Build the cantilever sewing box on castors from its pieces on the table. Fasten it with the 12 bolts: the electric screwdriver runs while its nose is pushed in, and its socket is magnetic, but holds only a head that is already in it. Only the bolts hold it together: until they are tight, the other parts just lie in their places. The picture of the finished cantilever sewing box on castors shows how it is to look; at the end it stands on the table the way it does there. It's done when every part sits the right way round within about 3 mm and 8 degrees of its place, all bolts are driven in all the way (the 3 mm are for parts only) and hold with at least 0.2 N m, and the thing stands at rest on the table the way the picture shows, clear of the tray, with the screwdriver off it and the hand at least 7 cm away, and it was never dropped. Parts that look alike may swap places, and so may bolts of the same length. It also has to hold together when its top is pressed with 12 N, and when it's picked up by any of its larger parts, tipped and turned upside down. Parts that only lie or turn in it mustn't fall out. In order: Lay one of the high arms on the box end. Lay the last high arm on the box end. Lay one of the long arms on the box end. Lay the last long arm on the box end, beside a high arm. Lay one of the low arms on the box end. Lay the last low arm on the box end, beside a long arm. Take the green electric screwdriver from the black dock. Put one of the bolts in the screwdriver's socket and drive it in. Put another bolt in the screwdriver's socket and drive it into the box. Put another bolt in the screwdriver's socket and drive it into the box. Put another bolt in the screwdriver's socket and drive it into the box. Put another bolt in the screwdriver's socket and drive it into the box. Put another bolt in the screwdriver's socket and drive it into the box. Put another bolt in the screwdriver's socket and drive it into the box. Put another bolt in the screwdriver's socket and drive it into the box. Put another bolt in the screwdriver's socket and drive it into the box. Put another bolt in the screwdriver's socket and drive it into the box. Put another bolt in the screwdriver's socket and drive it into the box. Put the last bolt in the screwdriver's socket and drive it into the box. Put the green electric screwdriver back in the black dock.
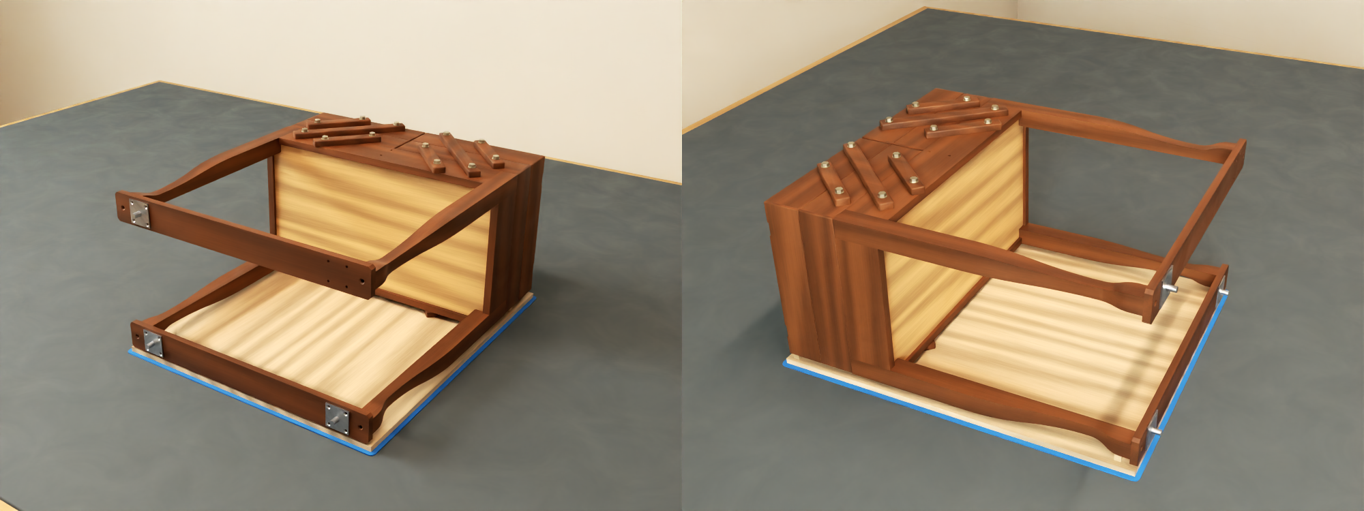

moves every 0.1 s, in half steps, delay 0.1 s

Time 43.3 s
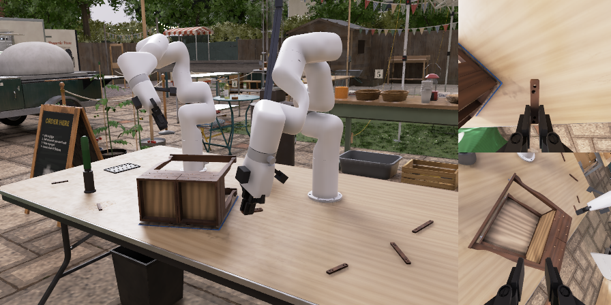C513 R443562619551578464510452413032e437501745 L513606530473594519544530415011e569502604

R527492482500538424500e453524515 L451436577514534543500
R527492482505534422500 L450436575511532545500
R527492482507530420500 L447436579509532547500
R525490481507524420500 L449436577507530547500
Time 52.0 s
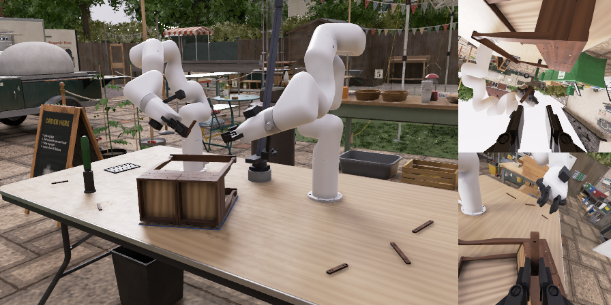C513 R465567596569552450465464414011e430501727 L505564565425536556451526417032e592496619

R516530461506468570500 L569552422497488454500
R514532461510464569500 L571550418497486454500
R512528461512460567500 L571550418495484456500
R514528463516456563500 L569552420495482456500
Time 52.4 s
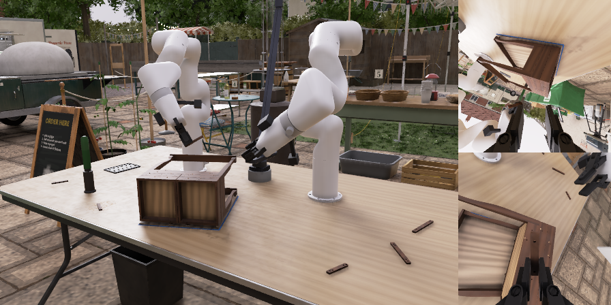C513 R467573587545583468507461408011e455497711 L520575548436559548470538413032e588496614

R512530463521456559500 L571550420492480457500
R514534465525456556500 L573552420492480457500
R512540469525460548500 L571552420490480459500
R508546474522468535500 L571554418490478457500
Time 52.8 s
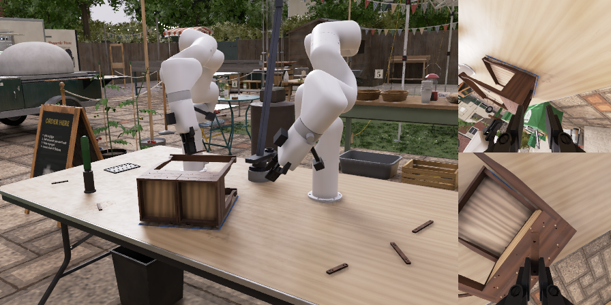C513 R470579580513599491547486413011e480506693 L534585532450578537493539408032e584498609

R503554484515480521500 L571552418488476459500
R500546492506492508500e519524479 L569548420486476461500
R500536496 L571550420484474463500
R502526500 L571550418484472463500e464520468
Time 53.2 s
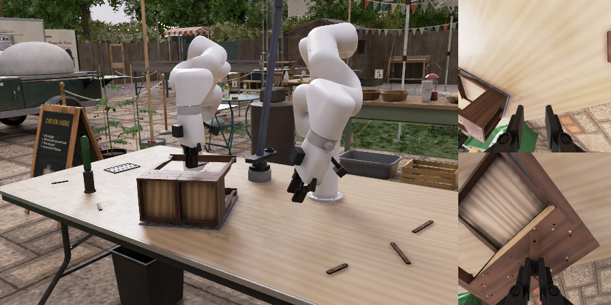C513 R471589577500600501559501419011e487515682 L549595516469592524519531407032e578500602

L571550418482472465500
L567550422482474467500
L565554424480476469500
R500500500 L552562439483480475500
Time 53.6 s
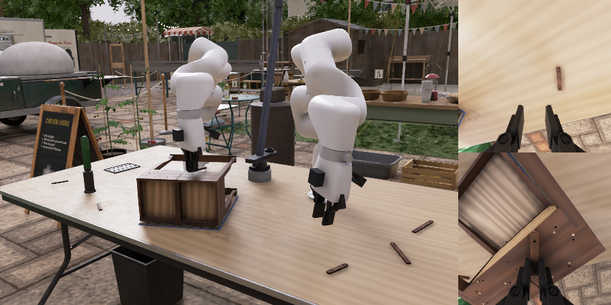C513 R471591577501600501559500419011e488516682 L562604501486598510540515410032e571505595

L532568460487486483500
L517564481
L502552494
L498528498
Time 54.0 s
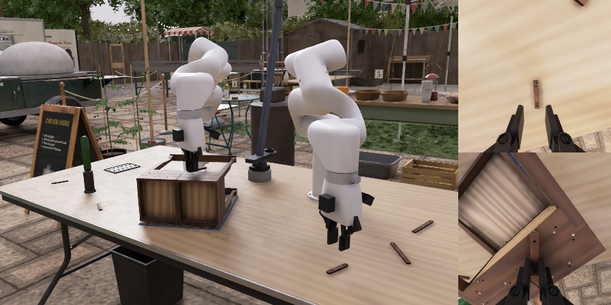C513 R471591577500600501559500419011e488516682 L570619492498600502551502414032e565511587

hold
hold
hold
L500500500
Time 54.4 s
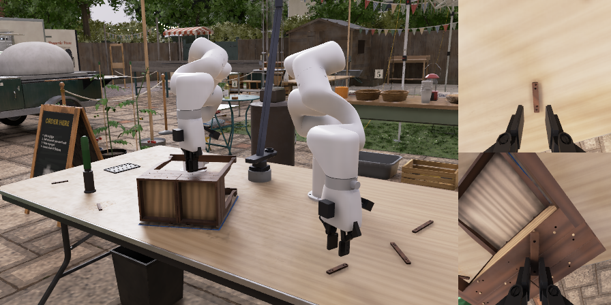C513 R471591577500600501559500419011e488516682 L569621492498600501551502414032e565512586

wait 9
R500504500
R502512498
R502514498500498502500
R500510500
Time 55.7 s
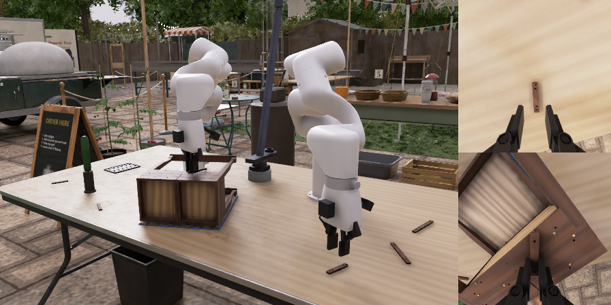C513 R472592576500600501559501419011e488516682 L569621492498600501551502414032e565512586

R500504500
hold
R502502500
R502502502
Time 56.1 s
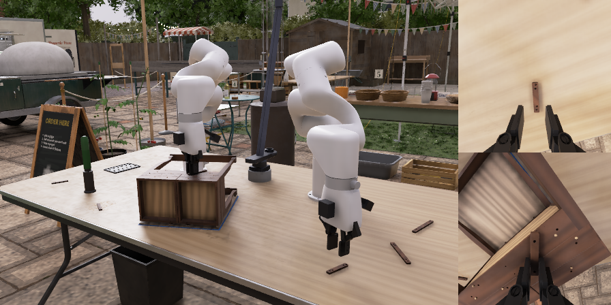C513 R472593577500600501559501420011e488517682 L569621492498600501551502414032e565512586

R500502502
hold
hold
R500502500500500500500
hold
R500504500
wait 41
L500500500500500500494
L496506498500498500500
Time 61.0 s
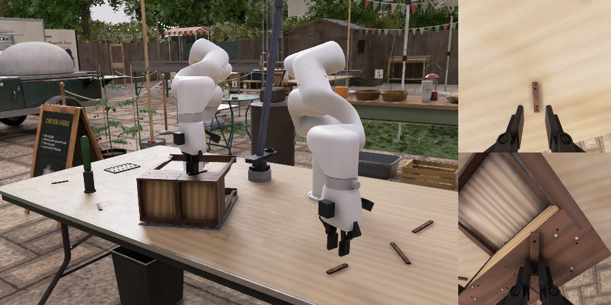C513 R472594577500600500559501419011e488516682 L569621492498600501551502414032e565512586

L492516494500496498500
L485530487500494498500
L479542481500492500500
L481544485500492500500
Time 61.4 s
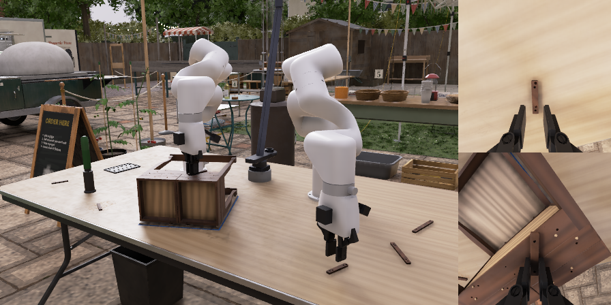C513 R472594577500600500559501419011e488516682 L567625490499600501553501415026e563514584

L490540493e483524485
L496522498
L500514500
L500506498
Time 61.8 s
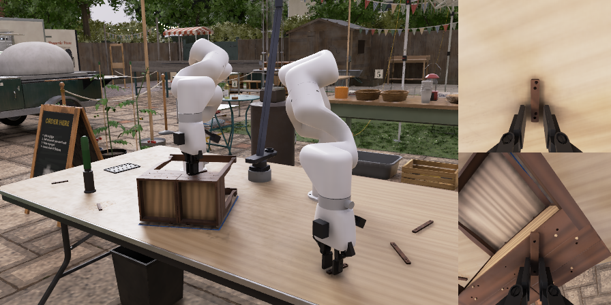C513 R472594577500600500559501419011e488516682 L565632488499600501556501417026e560519580

L502506500
hold
L500502502
R500504502500500500515 L500502502500500500474
R500504502500500500508
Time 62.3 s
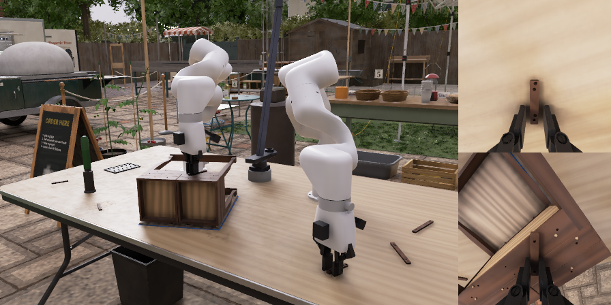C513 R472594577500600500559501419011e488516682 L565633488499600501556501417026e560520580

hold
R500502500 L500502500
hold
hold
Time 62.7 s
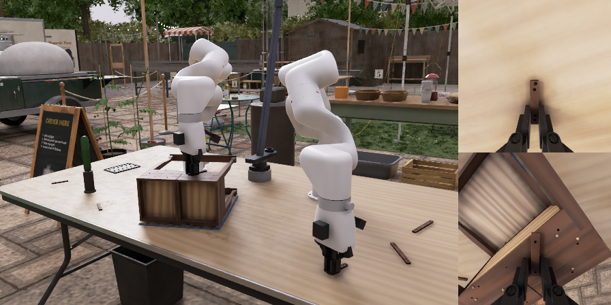C513 R472594577500600500559501419019e488516682 L565633488499600501556501417011e560520580

hold
hold
hold
hold
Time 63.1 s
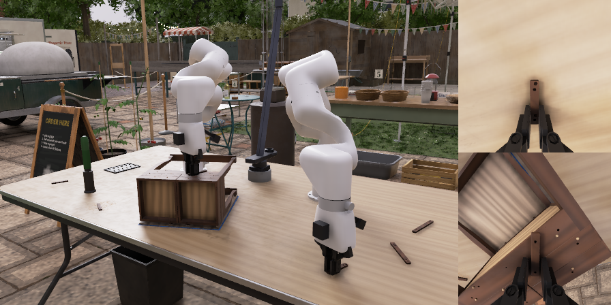C513 R472594577500600500559501419019e488516682 L565633488499600501556501417011e560520580

hold
hold
hold
hold
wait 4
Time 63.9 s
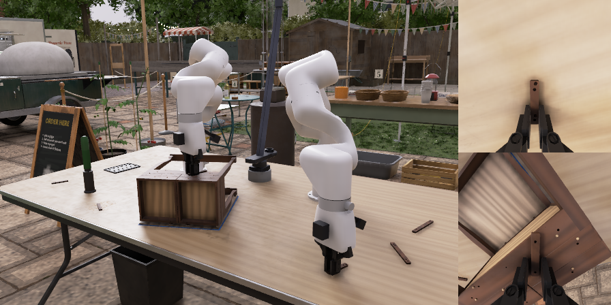C513 R472594577500600500559501419019e488516682 L565633488499600501556501417011e560520580

L500500500
R500492500 L500492500
R500480500500500500513 L500480502
R498458502498504496500 L494454506500502502500
R496440506494508492500 L487436513504504506500
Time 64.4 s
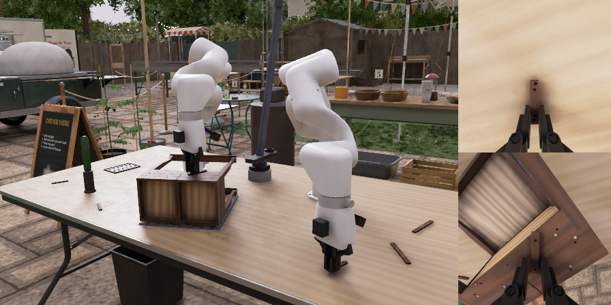C513 R472591577500600500559500419022e488516682 L565630489499600501556501417011e560519580

R489436515487520479500e473458545 L472428530507510512500
R486450527480532465500 L459436552513516517500
R478462539477542453500 L438442568515522523500
R473464543475546444500 L434448574516524527500
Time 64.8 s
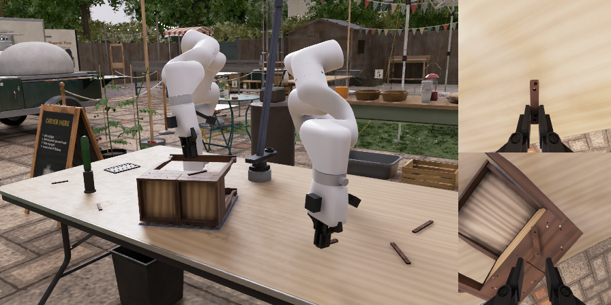C513 R469580581517598488543482411032e482508691 L558617497490599507548511413011e565511588

R477468547480546439500 L433450578516524529500
R475470547484544435500 L433448576514524529500
R479472547488540433500e320496598 L432450574514524531500
R479470547490536429500 L433452576514524533500
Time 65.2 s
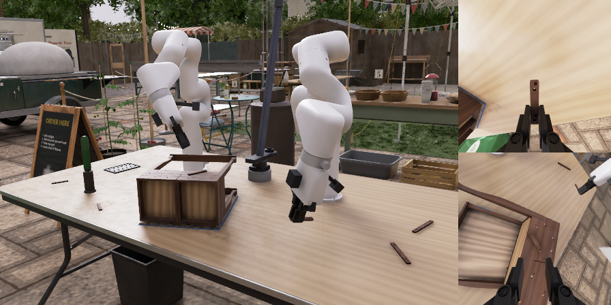C513 R464573591549579464499460409032e456497711 L545606512473594520528527408011e572504596

R475466547492534427500 L433450578512522533500
R475462547496528428500 L435448576510520533500
R475462549498524424500 L433450580508522533500
R473462547500518424500 L433450578508520535500
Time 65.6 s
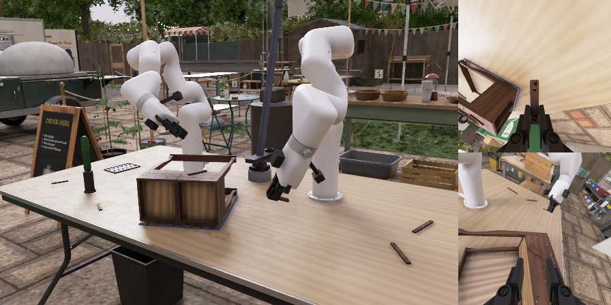C513 R459566601572545447458468415032e426503730 L531596528457584532506538408011e578500603

R477468543502512430500 L431450576508520535500
R482470535502508438500 L434450574508518535500
R499480518501504452500 L433448576506518536500
R518486497500500468500 L436450574504516536500
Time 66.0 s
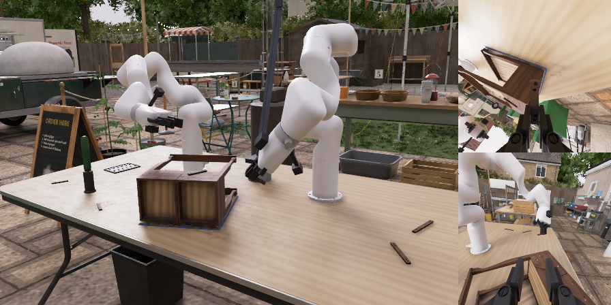C513 R456560609580509440441494420032e411515742 L517585545443570543483541411011e583498610

R531490486501498484500 L436450574504514538500
R523496481500500494500 L433450578504514538500
R517498487 L436448574502512538500
L433448576502512538500
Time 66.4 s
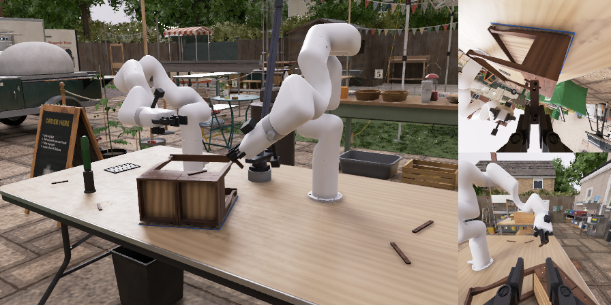C513 R461559606581500441441500419032e405520740 L504575560432552551463536414011e587496615

R500500500500502500500 L438450574502510538500
L435450576502510538500
L433448576502510540500
L436450572500508540500
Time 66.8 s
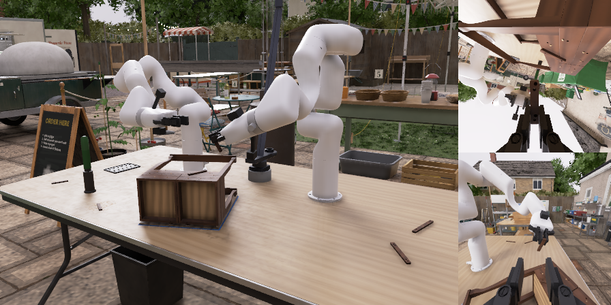C513 R461559606580500440440500420032e405520739 L490564576425533557448525418011e590496620

L438450572500504540500
L437450576500502540500
L444454567500502536500
L453460555500500530500
